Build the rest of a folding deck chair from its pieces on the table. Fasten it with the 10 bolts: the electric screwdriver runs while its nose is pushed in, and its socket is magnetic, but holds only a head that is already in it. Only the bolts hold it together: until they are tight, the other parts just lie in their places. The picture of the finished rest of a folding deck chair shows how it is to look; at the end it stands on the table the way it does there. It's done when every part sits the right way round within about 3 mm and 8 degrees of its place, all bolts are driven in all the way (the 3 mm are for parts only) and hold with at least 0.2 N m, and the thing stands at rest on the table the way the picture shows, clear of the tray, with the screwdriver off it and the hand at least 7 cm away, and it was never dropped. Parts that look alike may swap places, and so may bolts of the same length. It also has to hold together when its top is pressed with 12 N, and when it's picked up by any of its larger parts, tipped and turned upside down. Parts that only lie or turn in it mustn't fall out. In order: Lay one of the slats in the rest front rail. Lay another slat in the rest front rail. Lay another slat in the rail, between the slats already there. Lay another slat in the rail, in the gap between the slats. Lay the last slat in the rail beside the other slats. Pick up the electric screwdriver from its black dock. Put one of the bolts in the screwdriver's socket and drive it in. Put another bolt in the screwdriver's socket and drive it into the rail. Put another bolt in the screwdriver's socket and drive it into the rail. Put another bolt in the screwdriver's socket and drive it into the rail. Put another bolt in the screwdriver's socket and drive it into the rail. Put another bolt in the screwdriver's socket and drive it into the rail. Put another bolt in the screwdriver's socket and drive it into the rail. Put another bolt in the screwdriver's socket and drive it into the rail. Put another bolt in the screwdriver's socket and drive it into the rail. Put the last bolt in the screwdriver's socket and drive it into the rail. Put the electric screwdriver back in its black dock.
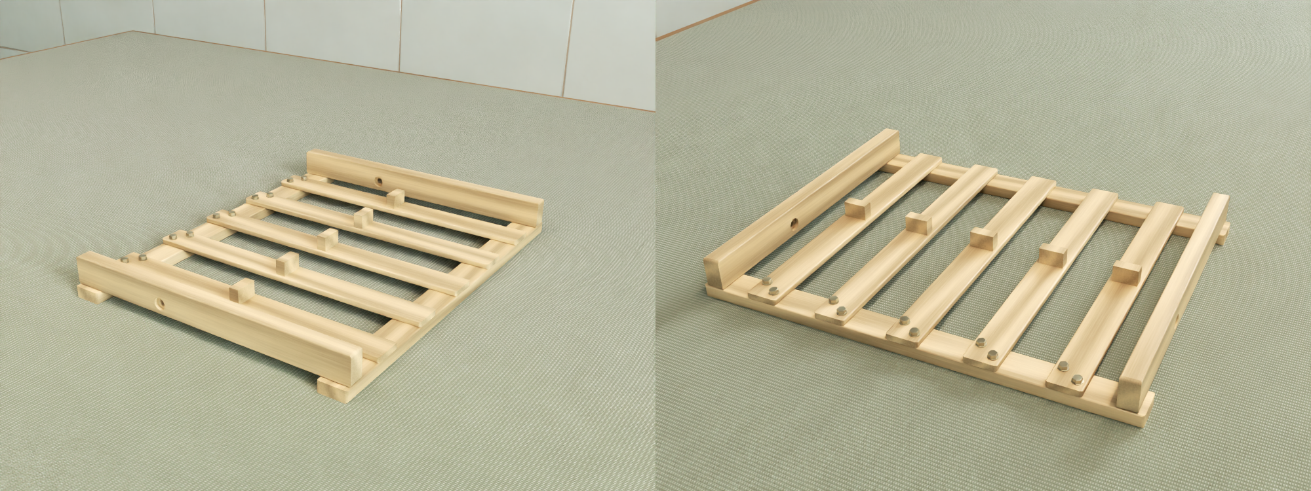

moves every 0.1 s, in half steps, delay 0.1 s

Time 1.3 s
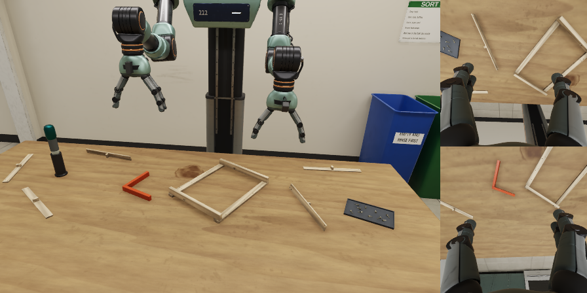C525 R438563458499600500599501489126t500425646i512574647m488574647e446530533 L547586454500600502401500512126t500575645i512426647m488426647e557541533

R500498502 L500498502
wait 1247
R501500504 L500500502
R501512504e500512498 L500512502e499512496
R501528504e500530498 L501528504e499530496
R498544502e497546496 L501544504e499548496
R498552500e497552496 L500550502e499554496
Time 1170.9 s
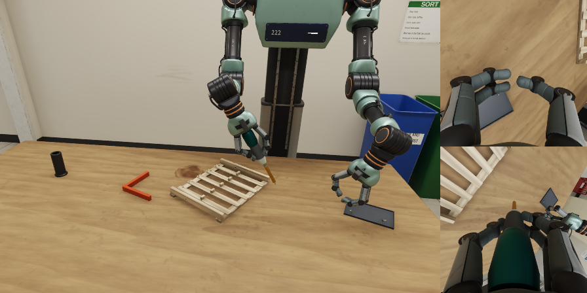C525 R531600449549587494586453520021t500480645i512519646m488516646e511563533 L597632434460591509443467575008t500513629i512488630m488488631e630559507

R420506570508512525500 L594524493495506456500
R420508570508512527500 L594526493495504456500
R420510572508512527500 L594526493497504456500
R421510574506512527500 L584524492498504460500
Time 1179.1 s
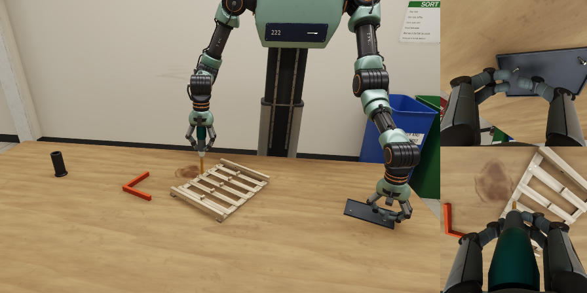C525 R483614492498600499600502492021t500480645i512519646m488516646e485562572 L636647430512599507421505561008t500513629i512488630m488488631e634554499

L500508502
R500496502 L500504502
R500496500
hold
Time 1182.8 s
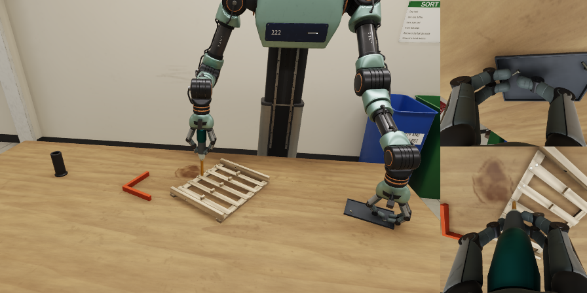C525 R483617491498600499600502492021t500480645i512520646m488516646e487562572 L636650430511599507420504559008t500513629i512488630m488488631e634553498

hold
Ri500481493
hold
R501506504
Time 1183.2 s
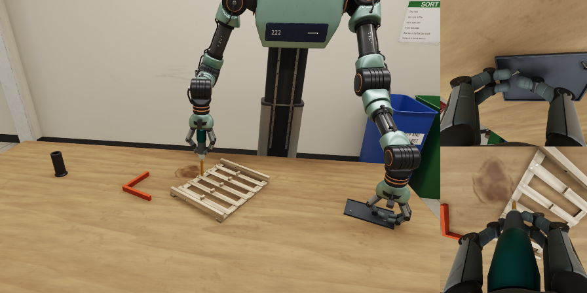C525 R483617491498600499600502492021t500480645i512520646m488516646e487562572 L636649430511599507420504559008t500513629i512488630m488488631e634553498

L500500502
R501508504 L500502502
L500504502
R501508504500500500500
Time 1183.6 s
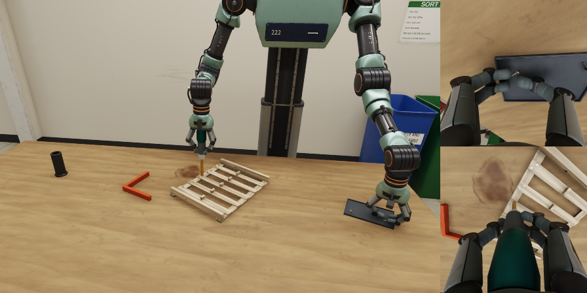C525 R483618491498600499600502492021t500480645i512520646m488516646e487562572 L636650430511599507420505559008t500513629i512488630m488488631e634553497

L498502502
L498504502t500495501i500504501m500505500
Lt500495500
Li500504501m500505500
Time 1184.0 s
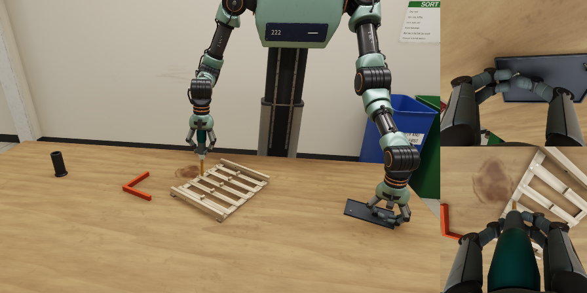C525 R483618492498600499600502492021t500480645i512520646m488516646e487562572 L636650430511599506420505559004t500511629i512490630m488490631e633552497

L501502504t500496501i500504501m500505500
Li500504501
Ri500480493 L501502504t500500499i500501500m500502499
R501508504 Lt500498498i500502499m500503498
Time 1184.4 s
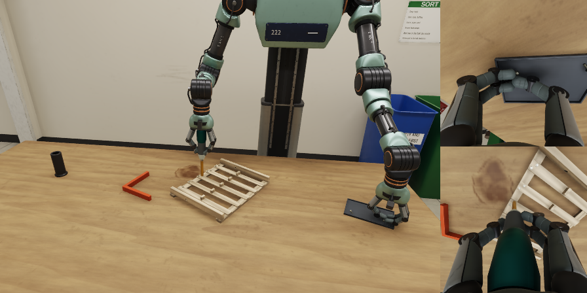C525 R483618492498600499600502492021t500480645i512520646m488516646e487562572 L636650430511599506420505559000t500506630i512495630m488495631e633552497

Li500502499m500503498
L501502504t500497499
hold
hold
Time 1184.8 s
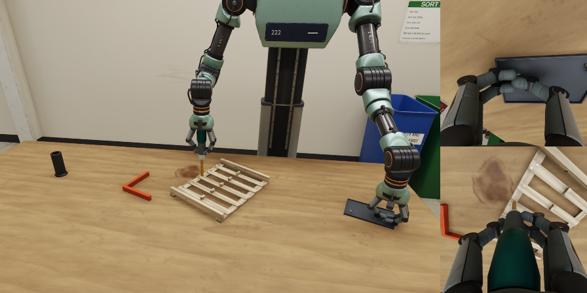C525 R483618492498600499600502492021t500480645i512520646m488516646e487562572 L636651430511599506420505559000t500506628i512496629m488496630e633552496

hold
R500508502t500523490
hold
hold
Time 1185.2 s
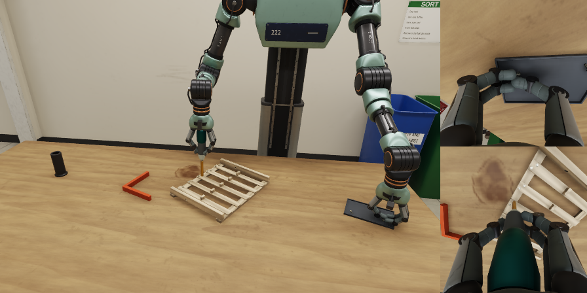C525 R483618491498600499600502492021t500480645i512520646m488516646e488562572 L636651430511599506420505559000t500505628i512496629m488496630e633552496

hold
Ri500480492
hold
hold
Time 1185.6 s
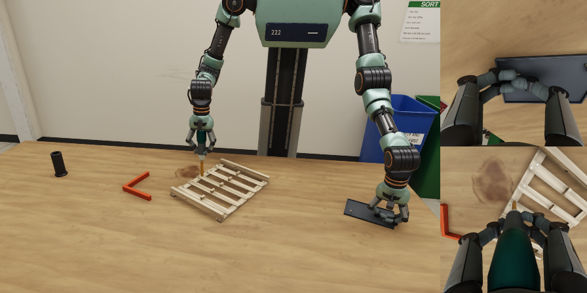C525 R483618491498600499600502492021t500480645i512520646m488516646e488563572 L636650430511599506420505559000t500505628i512496629m488496630e633552496

hold
hold
hold
hold
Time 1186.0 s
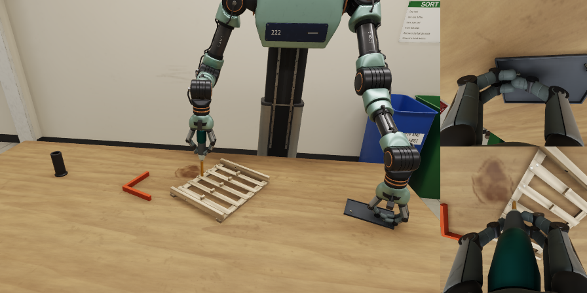C525 R483618491498600499600502492021t500480645i512520646m488516646e488563572 L636651430511599506420505559000t500505628i512496629m488496630e633552496

hold
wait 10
L499498504
L499494504
L500488502
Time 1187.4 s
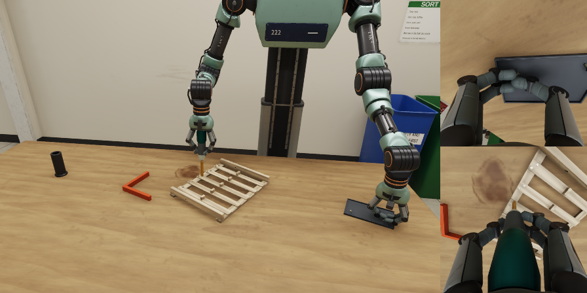C525 R483618491498600499600502492021t500480645i512520646m488516646e488563572 L636650430511599507420505559000t500505629i512496629m488496630e633552497

L500482502
L500478502
L498478502
L488474502501500504500
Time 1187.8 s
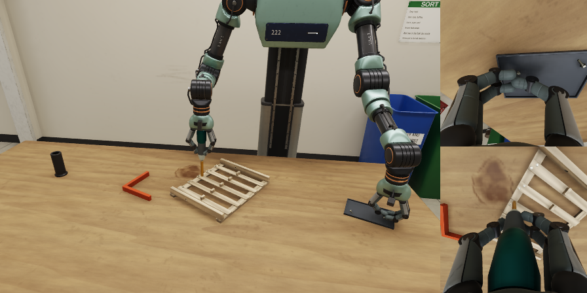C525 R483618491498600499600502492021t500480645i512520646m488516646e488563572 L636648430511599507420504559000t500505628i512496630m488496630e634554499

R501508504 L474468504502502510500
L453470508501504520500
L431476509503506530500
L415482512504506536500
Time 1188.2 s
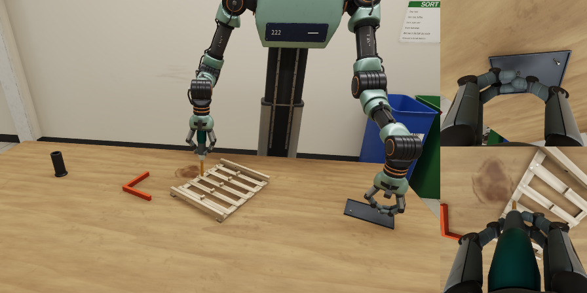C525 R483618491498600499600502492021t500480645i512520646m488516646e488563572 L629642431501600507421496561000t500505628i512496630m488496630e634557503

L409484511502508538500
L407488511500508538500
L408486509500508538500
L404484509500506540500
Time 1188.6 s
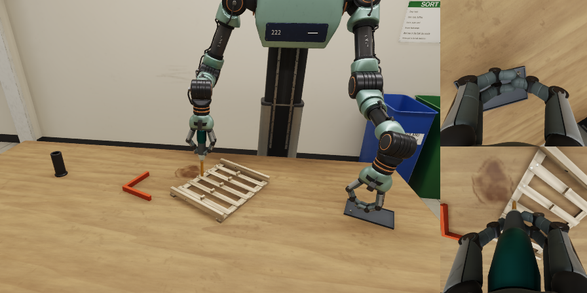C525 R483618491498600499600502492021t500480645i512520646m488516646e488563572 L613639433479597509427478564000t500505628i512496630m488496630e632558505

L406484509499506541500
L407486511498506539500
L407488513498506539500
L411488510498506537500
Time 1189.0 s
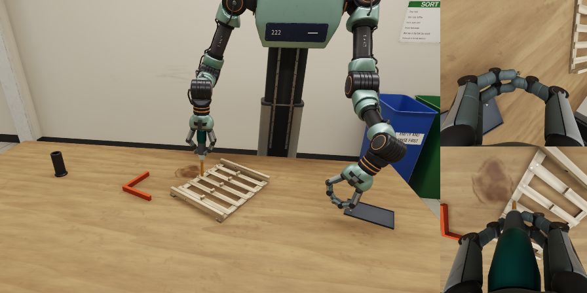C525 R483618491498600499600502492021t500480645i512520646m488516646e488563572 L590636435450586510440457568000t500505628i512496630m488496630e629558505

L417488511498506537500
L437490508497504529500
L457492507497502519500
Ri500479491 L476494504498500511500
